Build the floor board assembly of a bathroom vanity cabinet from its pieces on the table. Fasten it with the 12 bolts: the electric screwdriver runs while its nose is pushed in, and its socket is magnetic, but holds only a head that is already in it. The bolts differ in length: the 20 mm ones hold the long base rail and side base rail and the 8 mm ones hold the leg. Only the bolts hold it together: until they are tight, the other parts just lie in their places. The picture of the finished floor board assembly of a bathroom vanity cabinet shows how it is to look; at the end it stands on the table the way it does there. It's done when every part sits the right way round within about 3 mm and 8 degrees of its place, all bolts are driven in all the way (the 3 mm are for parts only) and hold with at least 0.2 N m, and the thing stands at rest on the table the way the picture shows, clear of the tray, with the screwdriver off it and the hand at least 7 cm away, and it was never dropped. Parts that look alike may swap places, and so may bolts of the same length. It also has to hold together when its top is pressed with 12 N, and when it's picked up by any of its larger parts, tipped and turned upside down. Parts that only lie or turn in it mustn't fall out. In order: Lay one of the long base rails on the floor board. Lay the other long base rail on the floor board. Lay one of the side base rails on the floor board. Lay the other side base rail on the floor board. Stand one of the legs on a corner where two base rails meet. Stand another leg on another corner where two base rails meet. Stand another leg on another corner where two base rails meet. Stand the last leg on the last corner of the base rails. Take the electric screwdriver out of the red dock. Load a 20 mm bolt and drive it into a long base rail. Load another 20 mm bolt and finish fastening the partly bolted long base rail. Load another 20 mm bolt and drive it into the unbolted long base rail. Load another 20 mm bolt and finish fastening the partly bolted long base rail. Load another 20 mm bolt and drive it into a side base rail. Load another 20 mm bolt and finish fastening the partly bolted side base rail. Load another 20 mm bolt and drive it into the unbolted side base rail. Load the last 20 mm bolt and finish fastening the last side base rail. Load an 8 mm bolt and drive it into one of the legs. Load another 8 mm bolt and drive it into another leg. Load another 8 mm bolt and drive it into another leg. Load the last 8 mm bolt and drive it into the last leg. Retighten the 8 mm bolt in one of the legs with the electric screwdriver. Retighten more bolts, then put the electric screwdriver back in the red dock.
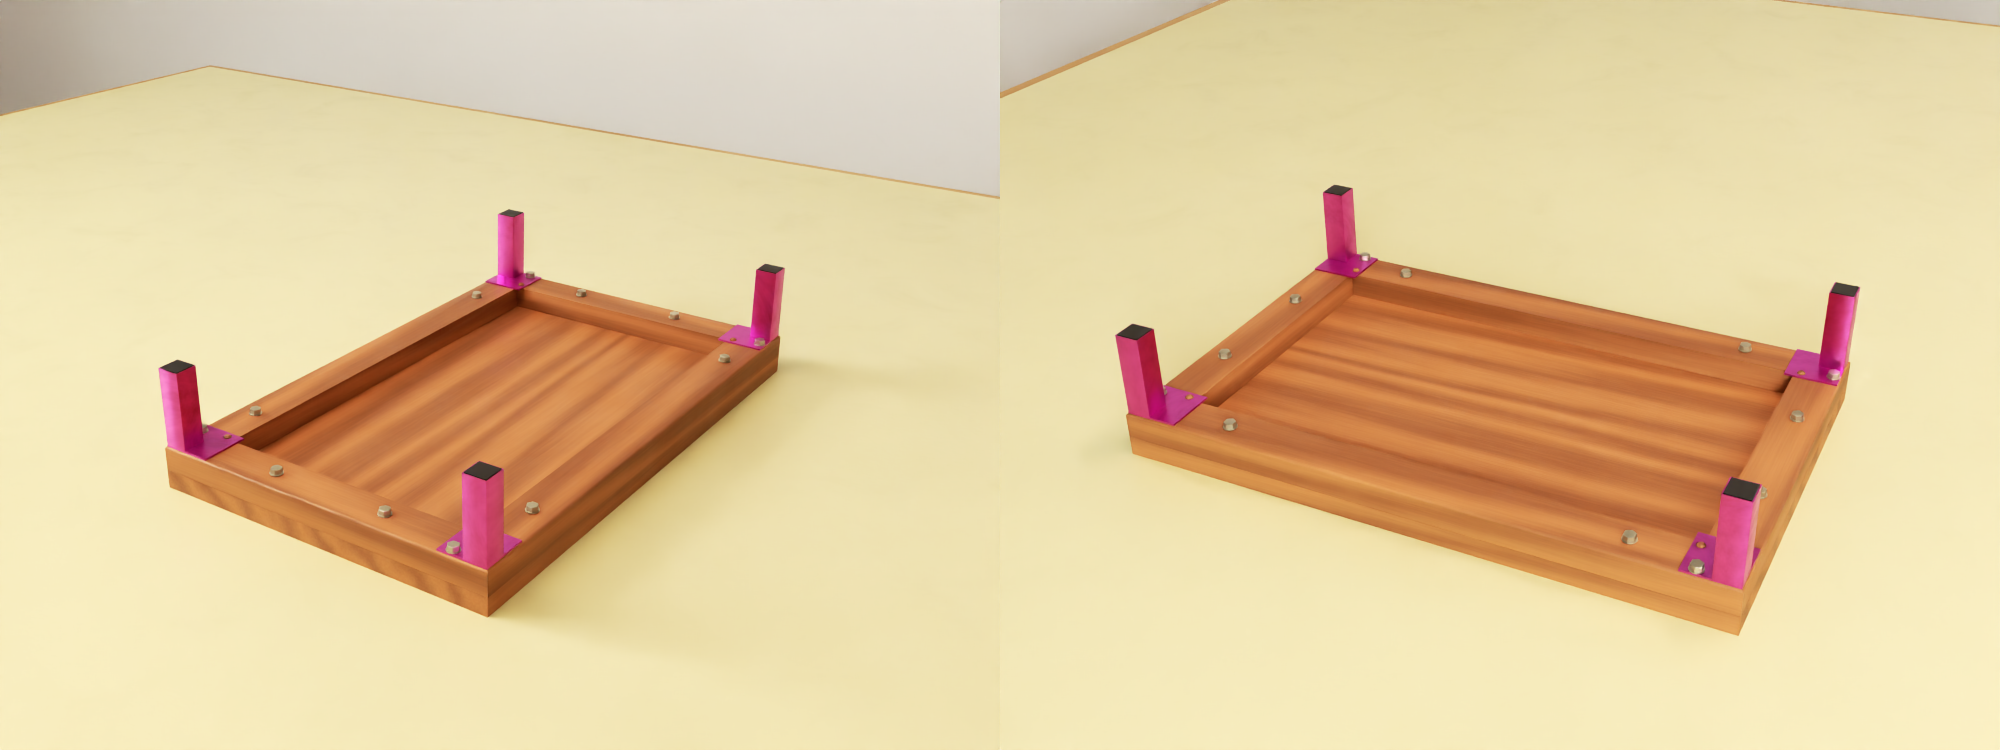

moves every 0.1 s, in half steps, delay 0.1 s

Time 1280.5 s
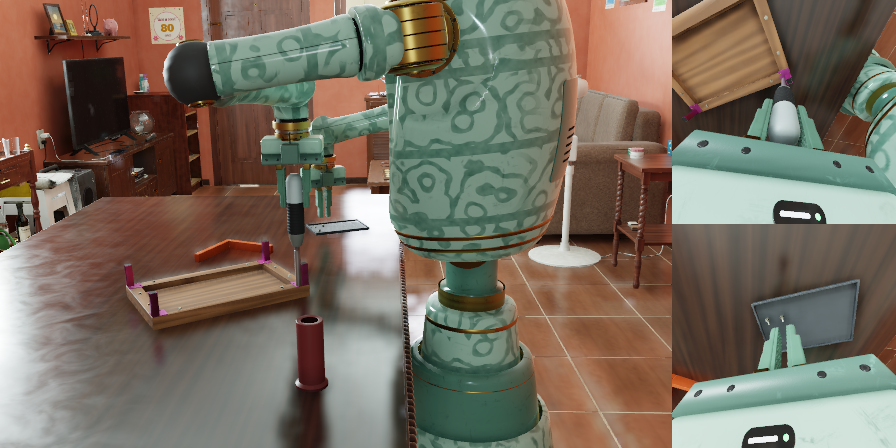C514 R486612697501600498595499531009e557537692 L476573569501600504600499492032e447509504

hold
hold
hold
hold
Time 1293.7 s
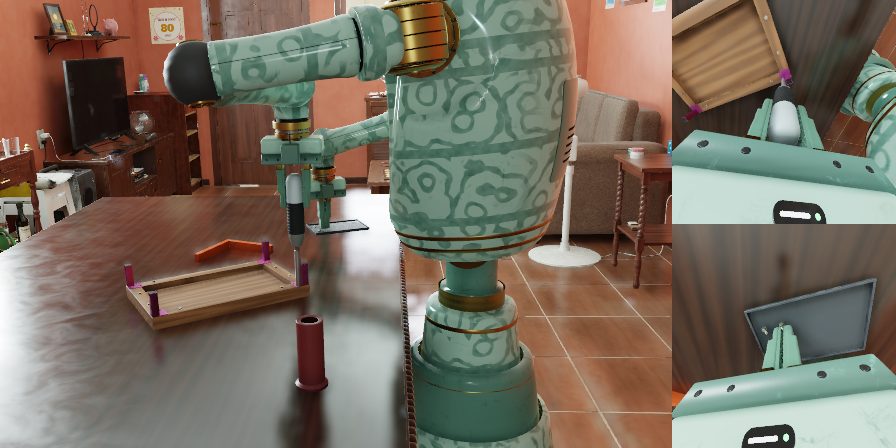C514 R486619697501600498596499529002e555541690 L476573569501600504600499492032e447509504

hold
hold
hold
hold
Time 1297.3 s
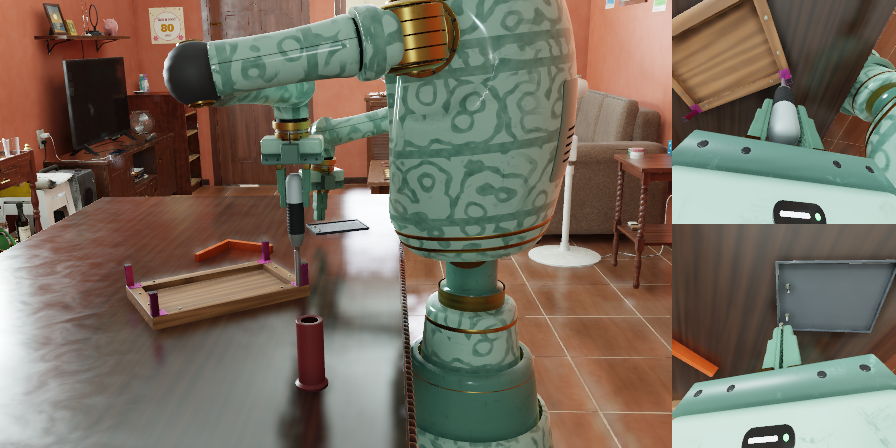C514 R483610682492600500583507555002e559539692 L476573569501600504600499492032e447509504

R477486407503448519500
R477488407505448520500
R476488403503446521500
R476488400502446520500
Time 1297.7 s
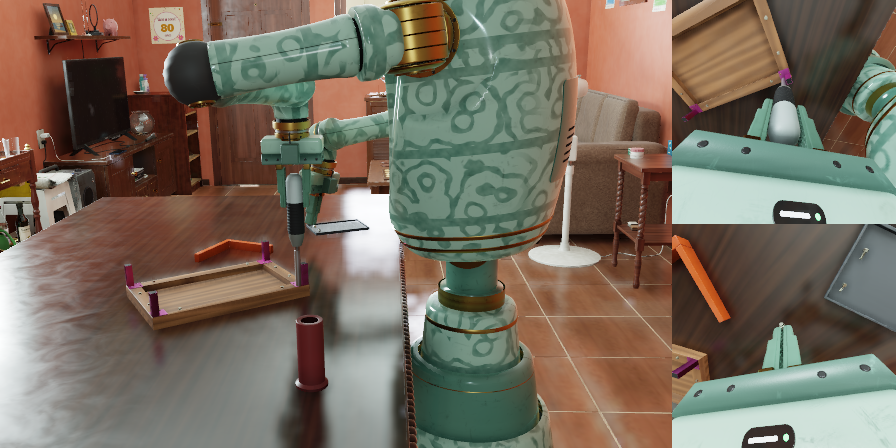C514 R478607661477597498553514583002e559542689 L476573569501600504600499492032e447509504

R479488403503448519500e488524475
R479486403505448520500
R477486401505448520500
R477488401505448520500
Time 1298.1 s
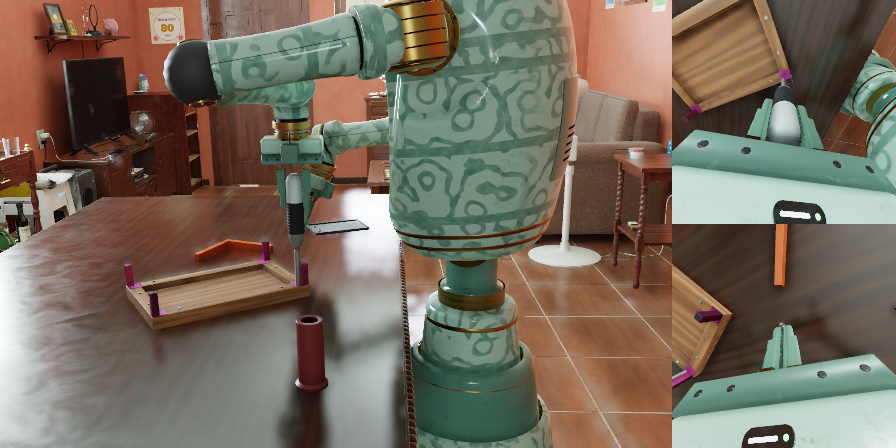C514 R473604640466593489514516598002e556547685 L476573569501600504600499492032e448509504

R476484400505446520500
R477484401502448520500
R480484401502448520500
R482484403503448519500e462516467
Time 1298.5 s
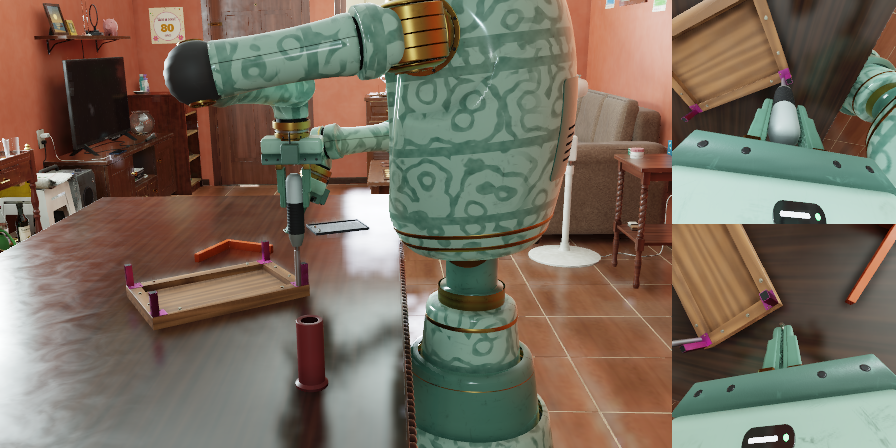C514 R468601618459588477472512595002e549551679 L476573569501600504600499492032e448509504

R482486403505448520500
R484490409503450519500 L501506499
R489504429502460514500 L501502499
R492522450501474510500 L500496500
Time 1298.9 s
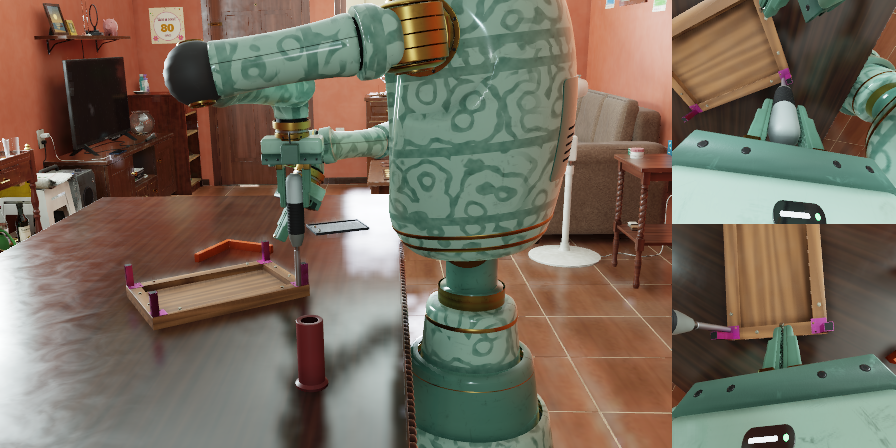C514 R465599598458583464438503578002e540553672 L476573569501600504600499492032e448509504

R495538477501488504500
R499546493501496501500
R501544501
R503538500
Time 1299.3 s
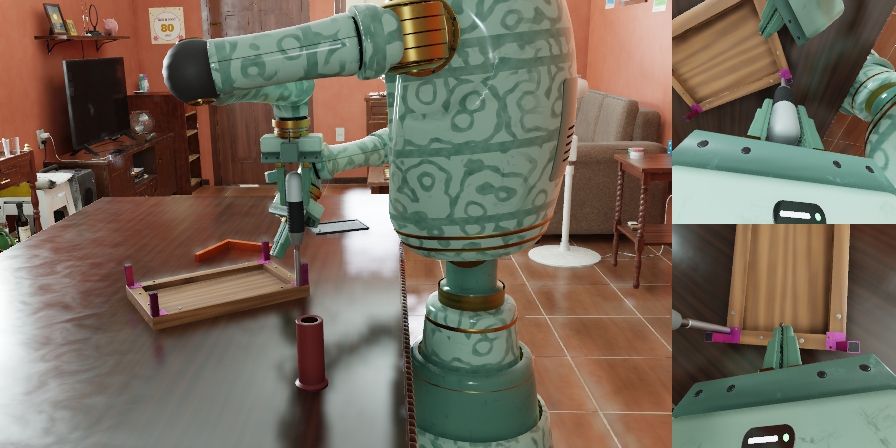C514 R464607593459582461431500572002e537556667 L476572569501600504600499492032e448508504

R501528501 L501508499
R500516500 L501514499
R500508500 L501512499
R500504500
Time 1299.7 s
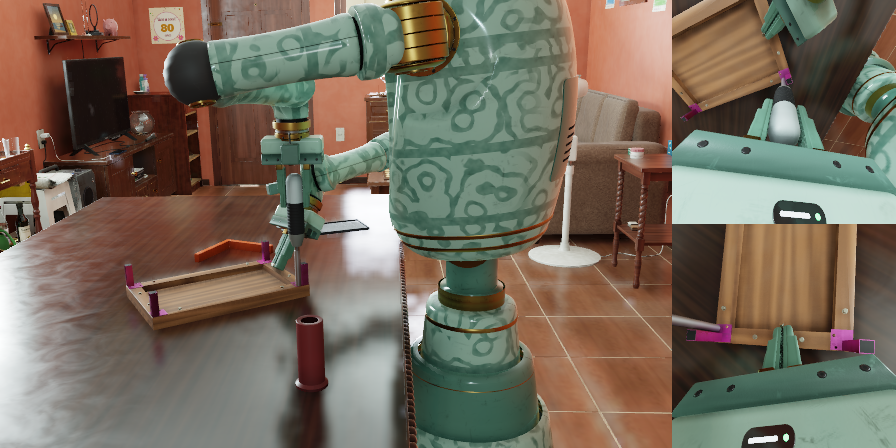C514 R464613593459582461431500573002e538557666 L476573569501600504600499493032e448509503

hold
L500510500
hold
hold
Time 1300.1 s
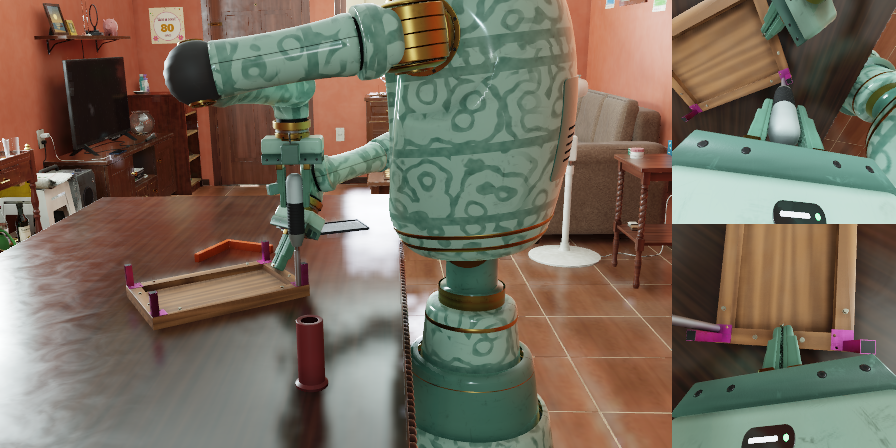C514 R464613593458582460431500573002e538557666 L476573569501600504600499492032e448509504

hold
hold
hold
hold
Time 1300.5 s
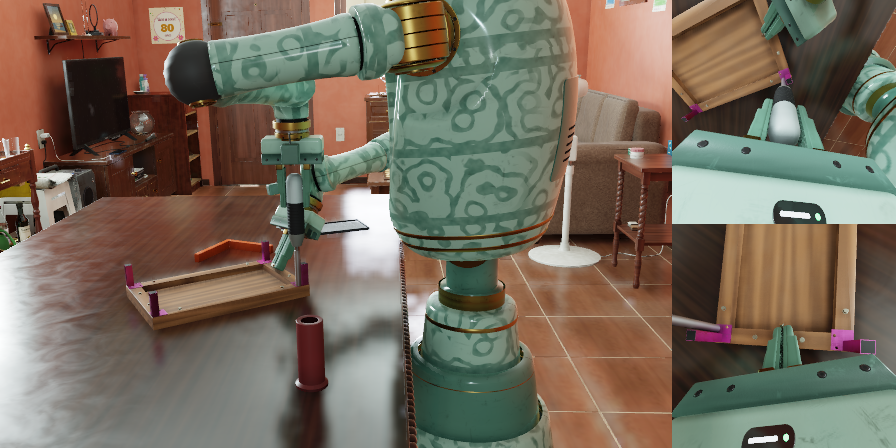C514 R464613593458582460431500573002e538557666 L476573569501600504600499492032e448509504

hold
L501502499
L500466500
L497428500
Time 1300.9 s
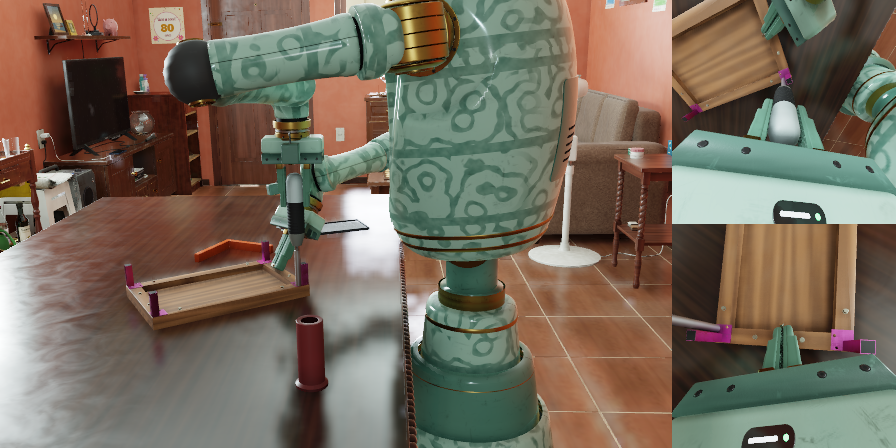C514 R464613593459582460431500573002e538557666 L476572569501600504600499492032e448508504

R501504501 L494420503500494494500
L487436506502486490500
R501500501 L472460514505474482500
R501496501e504502499 L465476521507466475500
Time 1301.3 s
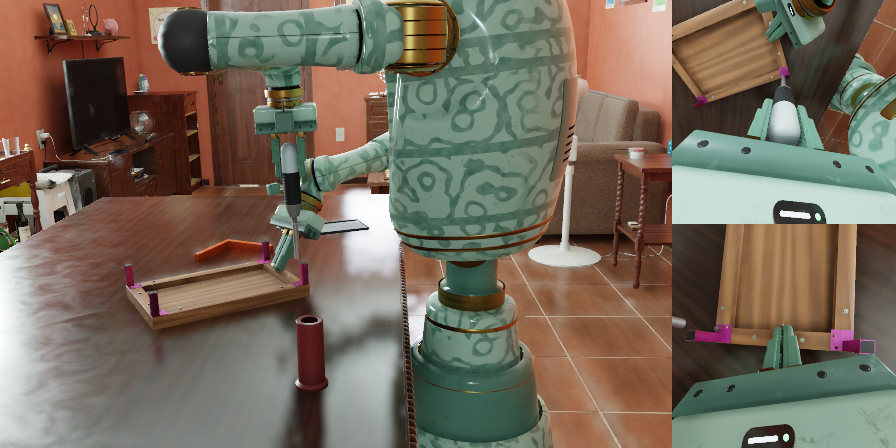C514 R464613593458582460431500573002e538557666 L474558570506600505600494500032e447498502

R501486501 L459488524508460473500
R503476500 L456494526508456471500
R501468501 L456494526508456471500
R501462501 L455492528508458471500
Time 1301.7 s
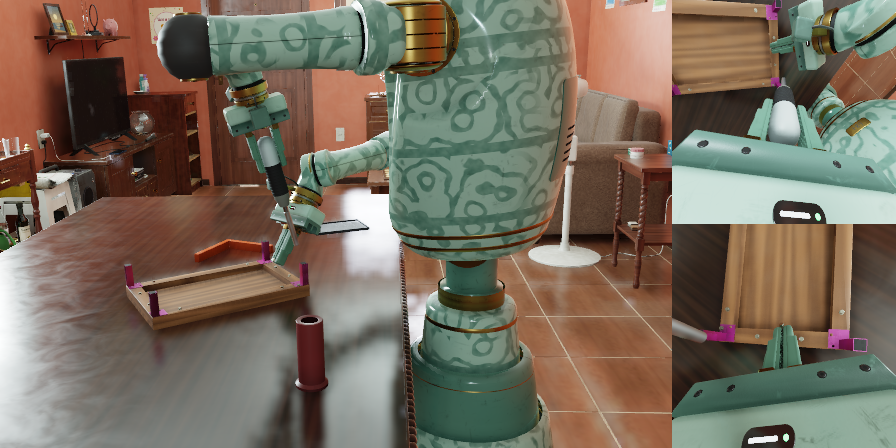C514 R464609593459582461431500573002e539557666 L465556576525595516591471529032e448500497

R505462512 L454490526508456471500
R509468522 L454492523508456471500
R513474532 L454492526508456471500
R517480542 L455494528508458471500
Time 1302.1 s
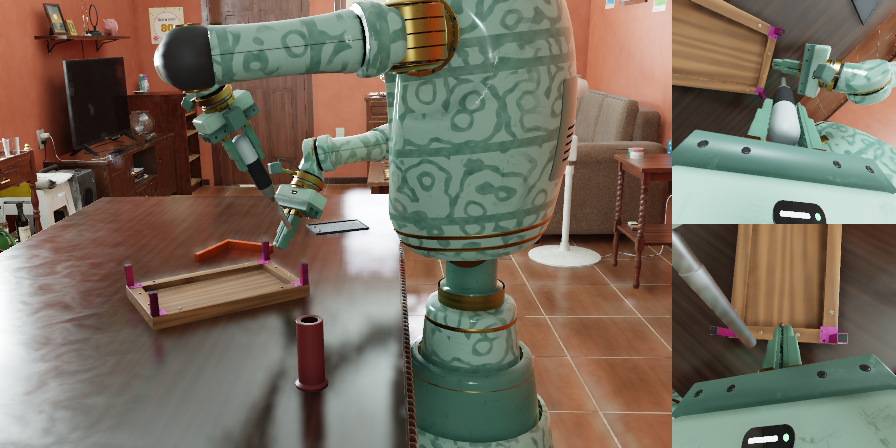C514 R466601597459582461431500573002e539554670 L455554582539587532568450553032e448503496

R522482548 L462498529507462475500
R523484549 L473506527505470479500
R521486543e531482531 L492514524503480486500
R515490535 L503520519503490492500
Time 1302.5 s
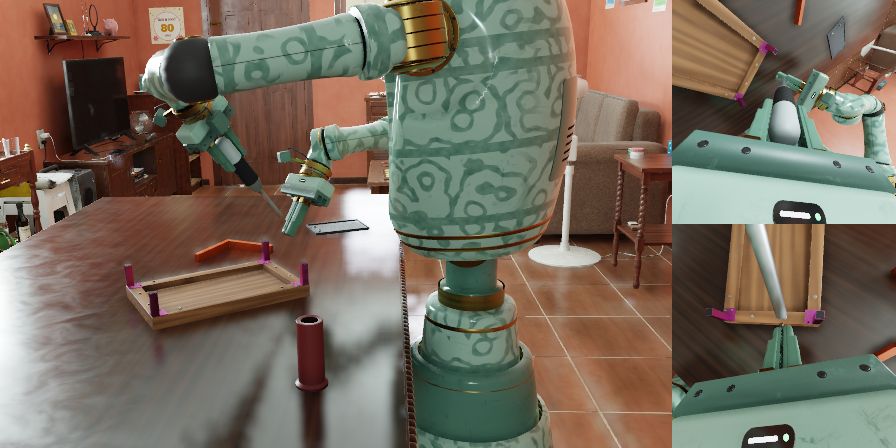C514 R470598607458582461431500573002e544549679 L448555588543577546542437565032e449507497

R510494523 L509518513
R506496516 L510514508
L507504505500500500500
R503498500
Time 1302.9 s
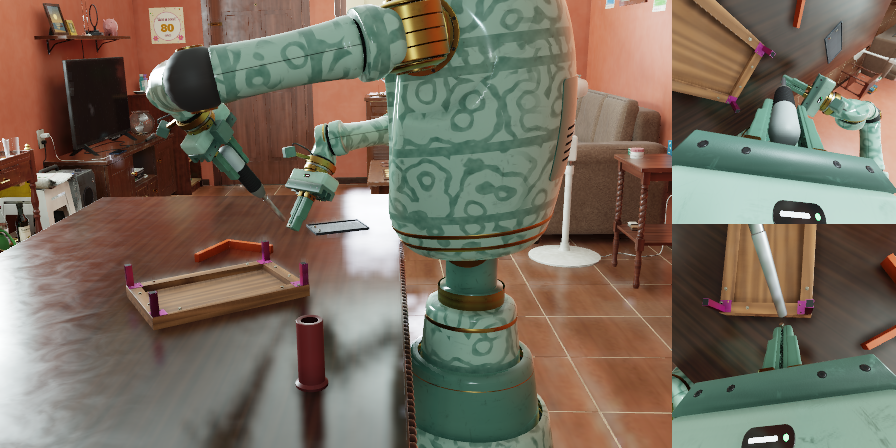C514 R472596612459582461431500573002e548546683 L449559591544576548539436566032e449510498

R501498499
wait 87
L501498499
L504502499
L507504499
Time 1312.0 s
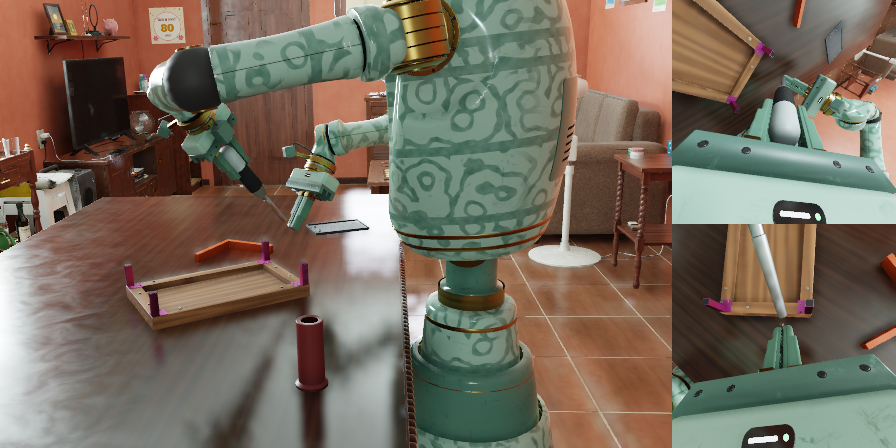C514 R472596612459582461431500573002e548546683 L449559591544576548539436566032e449510498

L511506501
L511506503
L508506503
L506504500
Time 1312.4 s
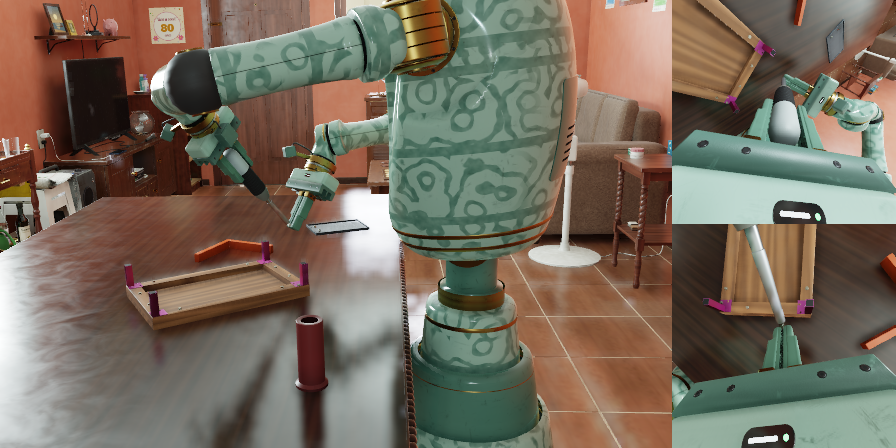C514 R472596612459582461431500573002e548546683 L451561591544576548539436566032e449511498

L504502502
L504500502501502501500
R500496500 L500500503508512506500
L500500503514522512500
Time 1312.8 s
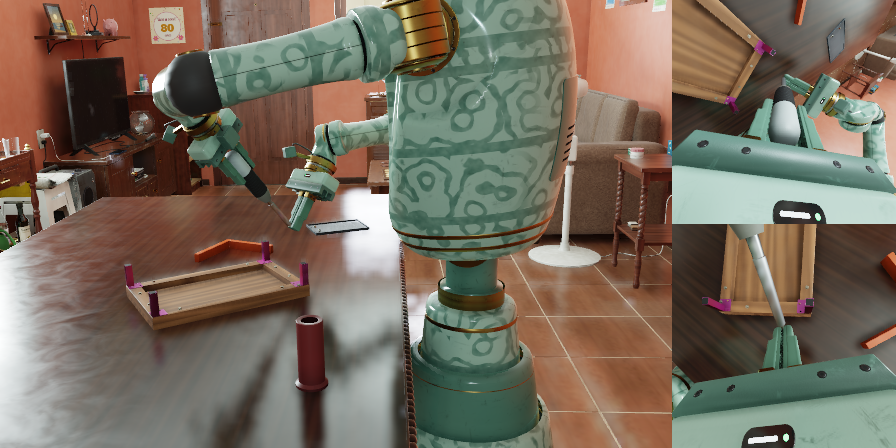C514 R472597612459582461431500573002e548546683 L452562592543576548540436566032e449512499

L500502500518528516500
L502502496519530518500
L504500496519528518500
L507498499516528518500
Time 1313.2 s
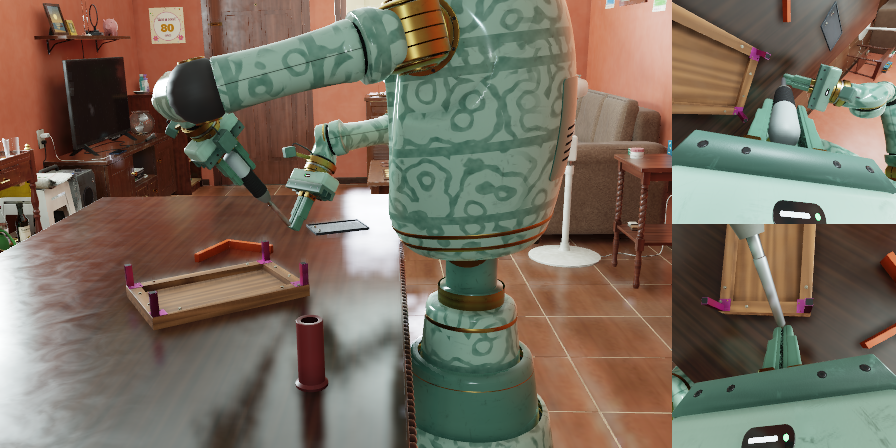C514 R472596612459582461431500573001e548546683 L451562591545575549558434548032e450515498

L506496503516530518500
L503498506518530516500
L500500503519528515500
L499500501519528515500
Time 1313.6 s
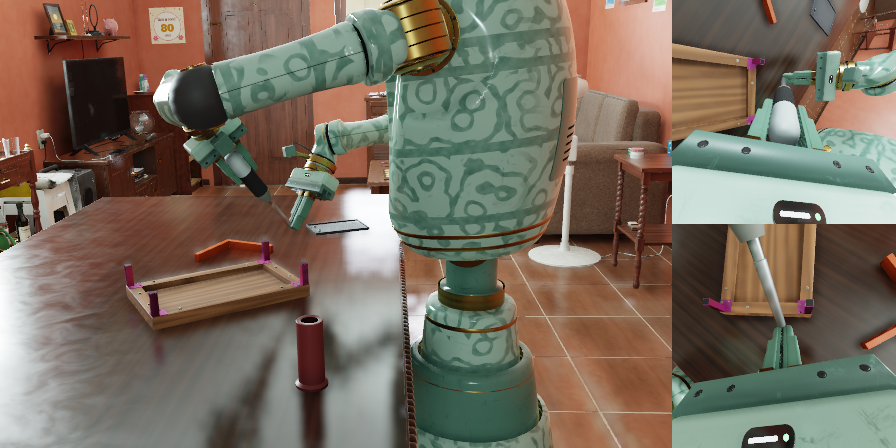C514 R472596612459582461431500573001e548546683 L452562592545575549575438525032e450517499

L501500499518528516500
L503500497518528516500
R501498499 L503498497519528518500
L504498499518528516500
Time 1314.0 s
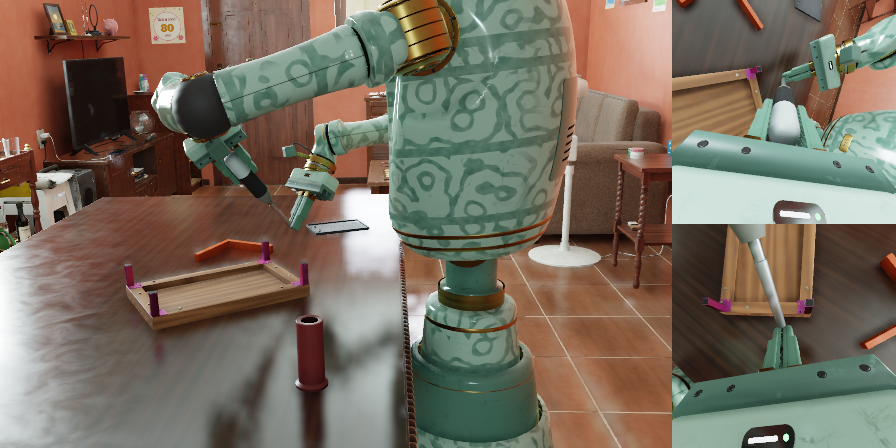C514 R472596612459582461431500573002e548546683 L451563591547574549585447500032e451520499

L503498500518530516500
L501498501518530516500
L501498501518528516500
L501498501518528516500
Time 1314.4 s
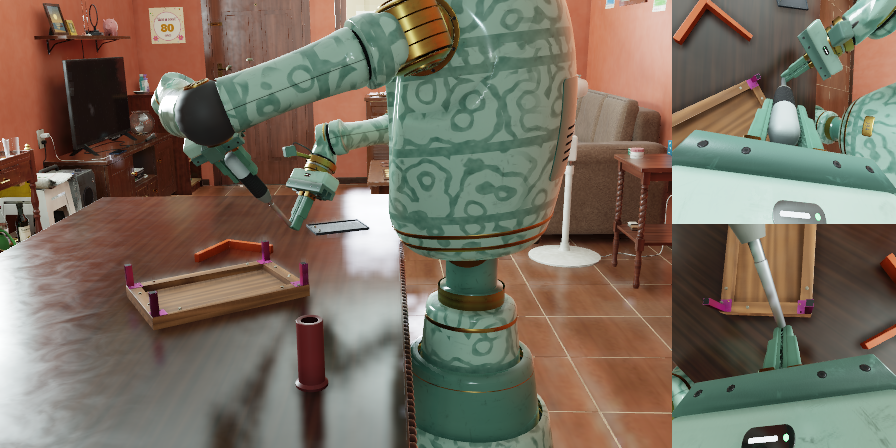C514 R472596612459582461431500573001e548546683 L451563591548573548588460474032e452522499

L500498500518528516500
L500498500519528515500
L500498500518528516500
L503498500516526515500
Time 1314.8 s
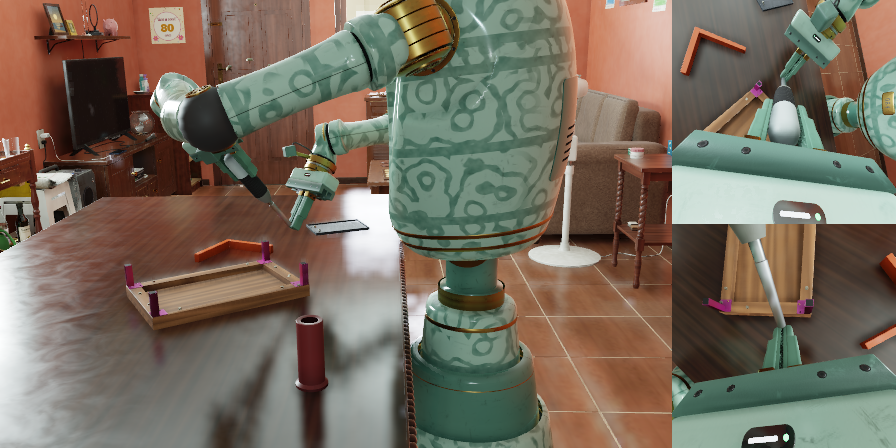C514 R472596612459582461431500573001e548546683 L450563592549573548584476451032e452525500

L503498500511516509500
hold
hold
hold
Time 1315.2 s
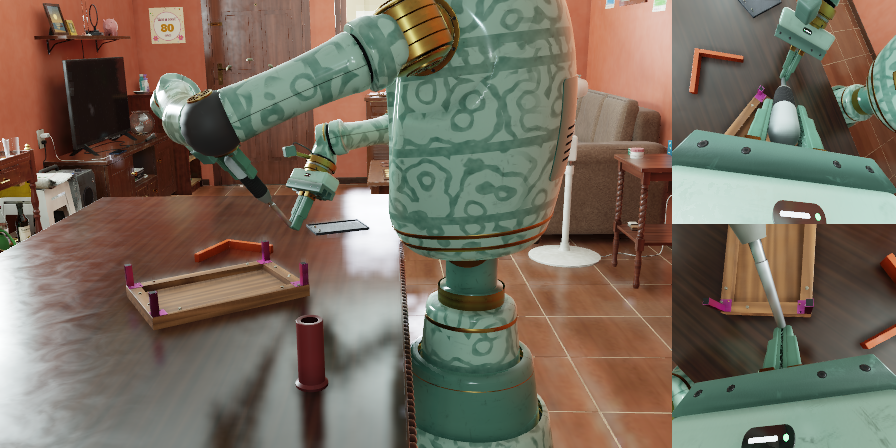C514 R472596612459582461431500573001e548546683 L450563592549573547578486440032e453526500

hold
hold
L501498499
hold
hold
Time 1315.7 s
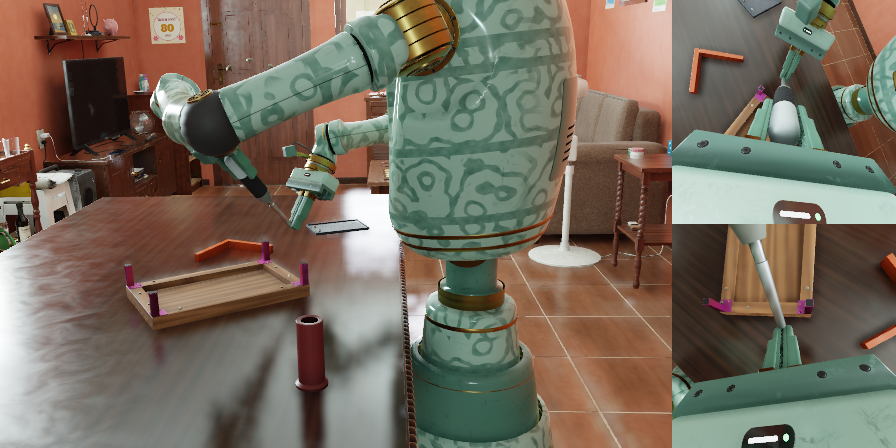C514 R472596612459582461431500573002e548546683 L450563592549573547579486440032e453526500

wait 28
R500498500500500500514
R500500500500500500512
hold
R503498500
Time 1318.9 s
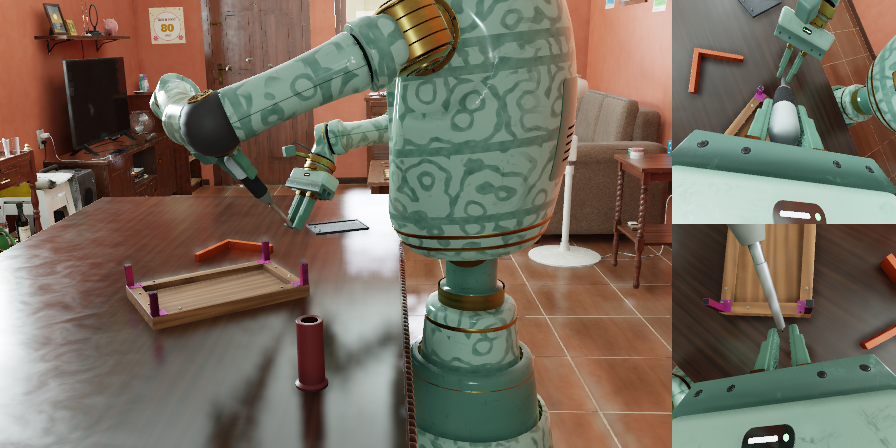C514 R472596612459582461431500573014e548546683 L450563592549573547579486440032e453526500

R504494502
R507490507
R509484513499502499500
R512484525499510496500 L501496501499500501500
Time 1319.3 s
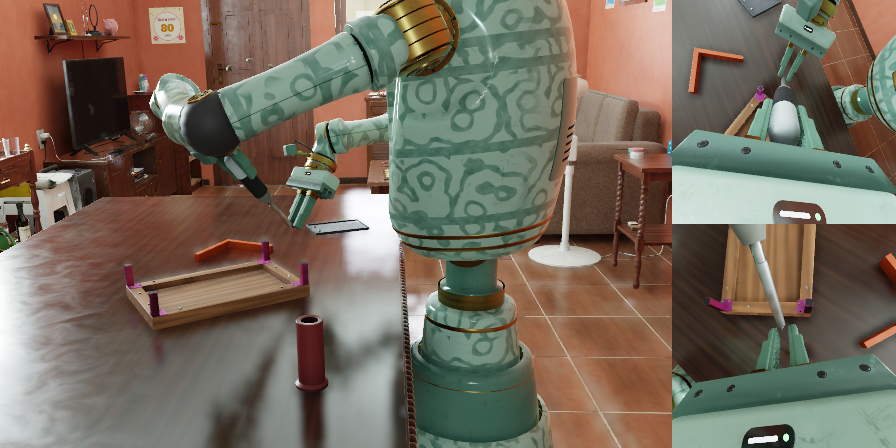C514 R472595613459582461431500573014e549545684 L450563592550573547579486440032e453526500

R512488540499522493500 L504496504497498503500
R510498558496534487500 L505496509493494504500
R510506573495546483503 L508498512488490505500
R508512582497552479500 L509498519484486509500
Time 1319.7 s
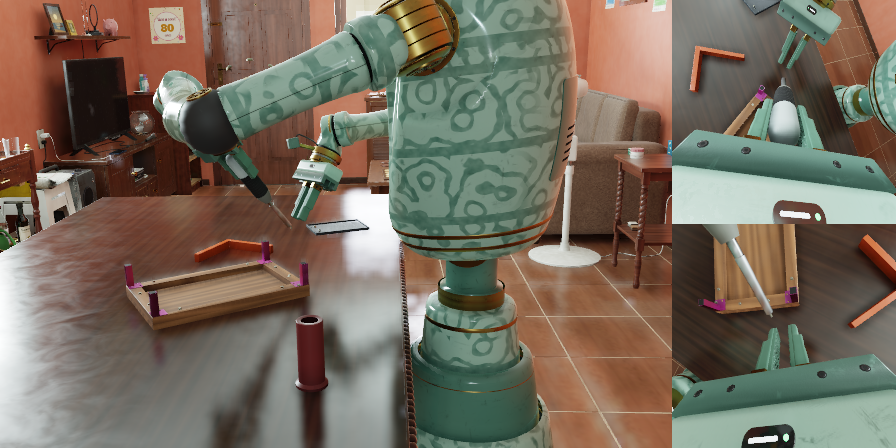C514 R475593621458584466443505582014e553542688 L451563593547575546580486442032e452525501

R505514585497554479495 L510496523481482512500
R505516585497556479500 L514494528475480514500
R506516584497558479500 L517494528474478516500
R509516587497558479500 L519494529472476517500
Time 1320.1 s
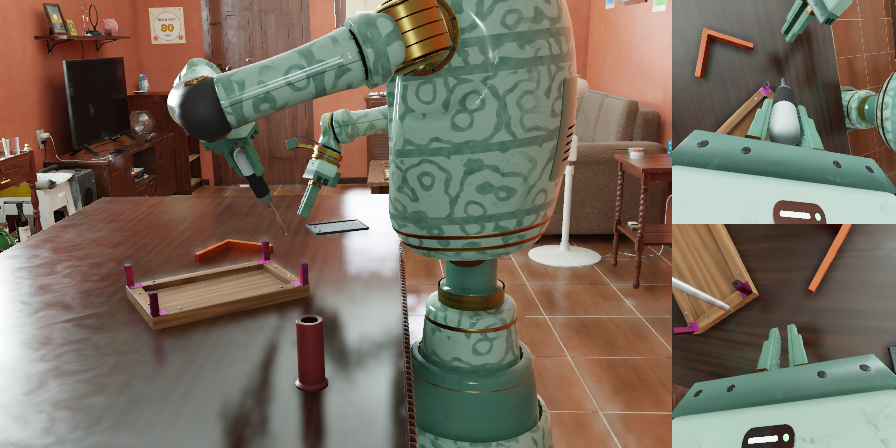C514 R476596639461590480482514597012e558539691 L453563597534586539588485455032e450520507

R510516585497556479500 L519494529471476516500
R510514585497556479500 L517492530471478516500
R509514584497556479500 L517492530474478516500
R508514582497554479503 L516498526478478515500
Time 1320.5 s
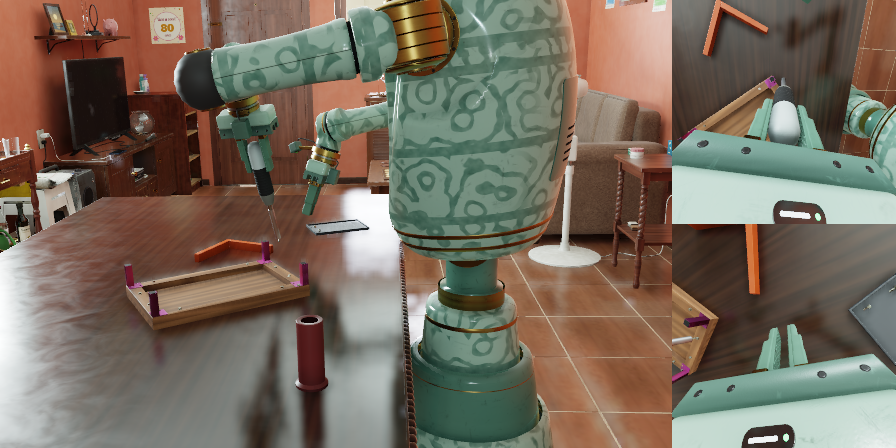C514 R477600658470595492528517595012e560535693 L457562604516596522596490474032e448510521

R509514581497556479500 L515504519480482513500
R509512581497556479495 L511508515484486509500
R512512581497556479500 L508512512488490508500
R512514578497554479500 L507516507493494504500
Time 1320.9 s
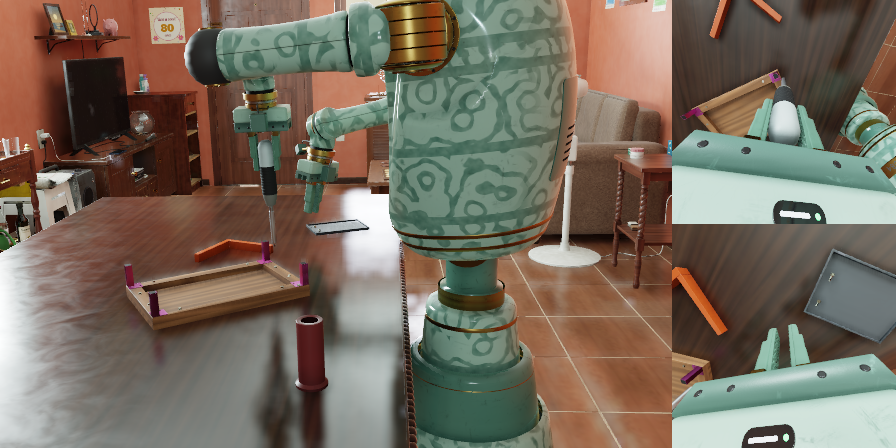C514 R479603676484599498566512574010e558533694 L460563609504600508599497489032e449503535

R510518573495550480500 L504518504497496503500
R507522558498540483500 L501514501
R506524546499530487500 L501508499500500500500
R505522526500518494500 L501504499
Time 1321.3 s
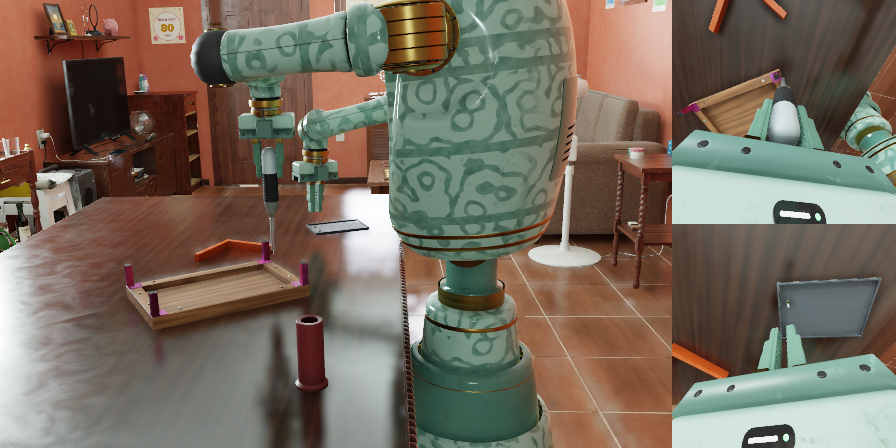C514 R481607692499600498590502544009e553533693 L461567610501600505600499493032e451504538

R502516511
R500510503
R500504500500500500500
hold
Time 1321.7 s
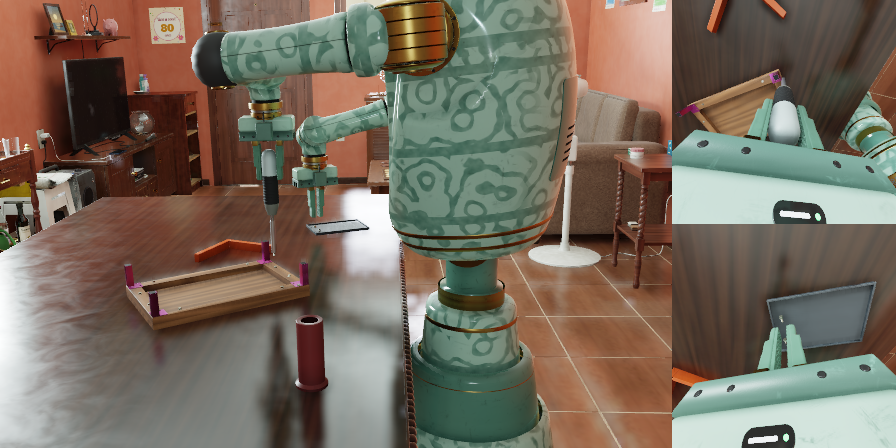C514 R481611696502600498593499536009e551535692 L461567610502600505600499493032e451505538

hold
hold
hold
hold
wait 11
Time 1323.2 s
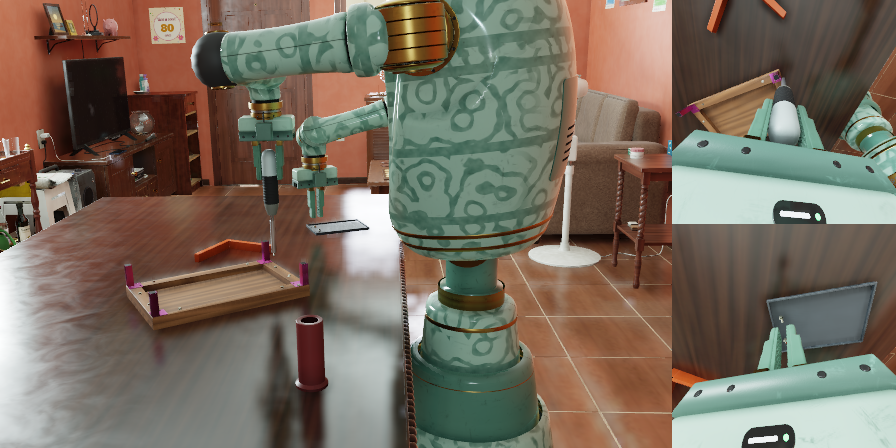C514 R481611696502600498593499536009e551535692 L461567610502600505600499493032e451505538

hold
hold
hold
hold
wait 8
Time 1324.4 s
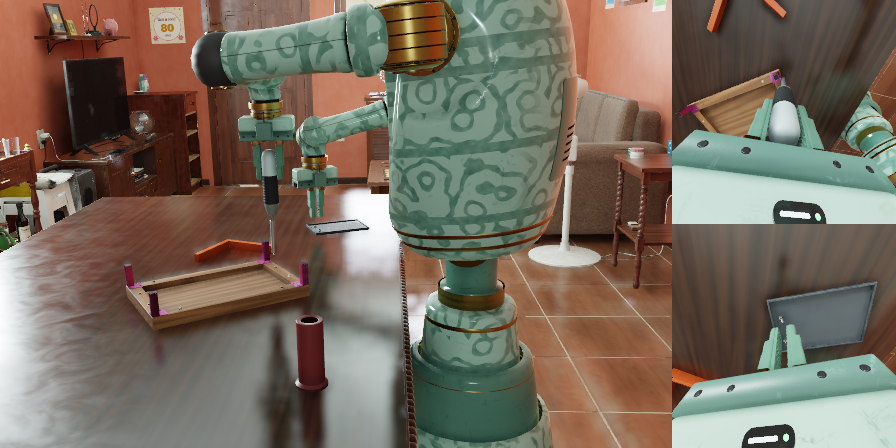C514 R481611696502600498593499536009e551535692 L461567610502600505600499493032e451505538

hold
hold
hold
hold
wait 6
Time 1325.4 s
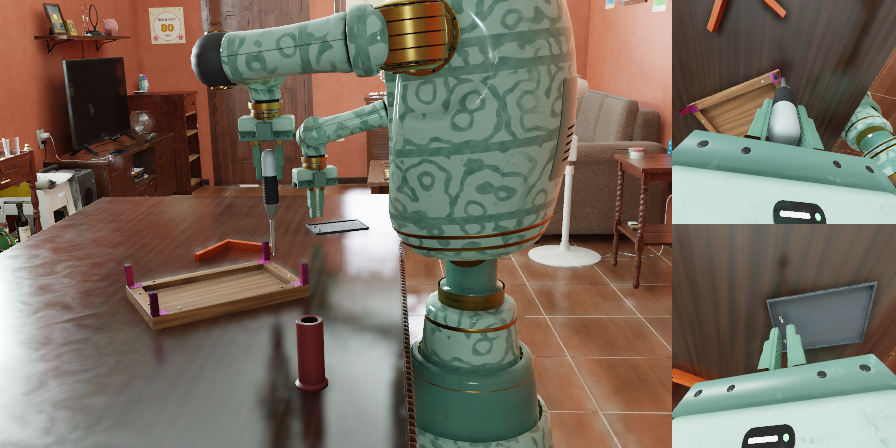C514 R481611696502600498593499536009e551535692 L461567610502600505600499493032e451505538

hold
hold
hold
hold
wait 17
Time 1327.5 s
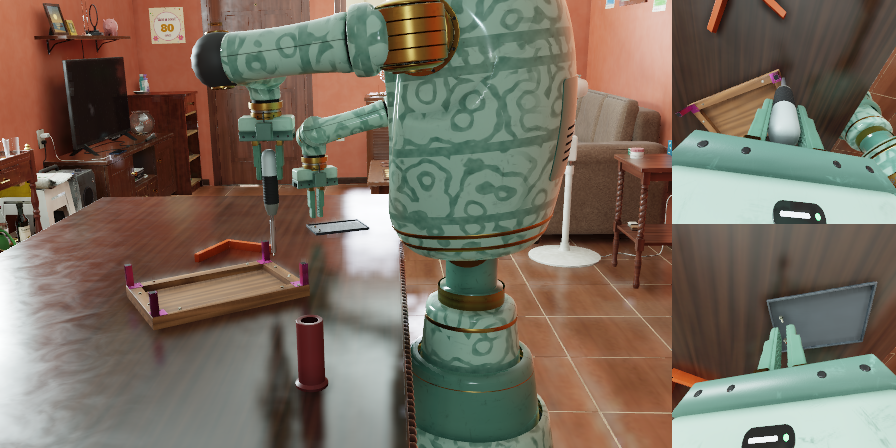C514 R481611696502600498593499536009e551535692 L461567610502600505600499493032e451505538

hold
hold
hold
hold
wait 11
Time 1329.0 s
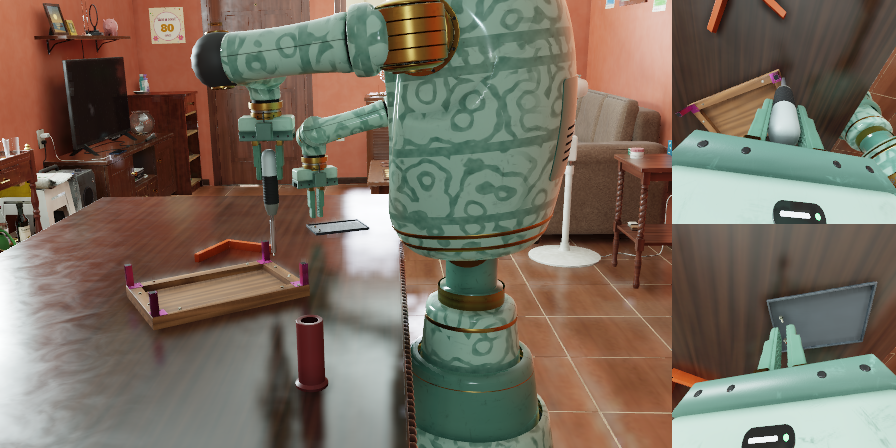C514 R481611696502600498593499536009e551535692 L461567610502600505600499493032e451505538

hold
hold
hold
hold
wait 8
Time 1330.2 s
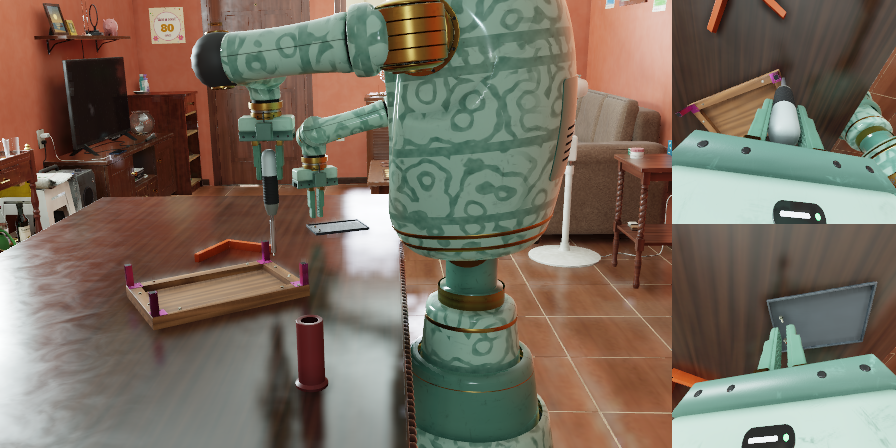C514 R481611696502600498593499536009e551535692 L461567610502600505600499493032e451505538

hold
L497498497
L490502495
L487506495
L490508495
L494506497
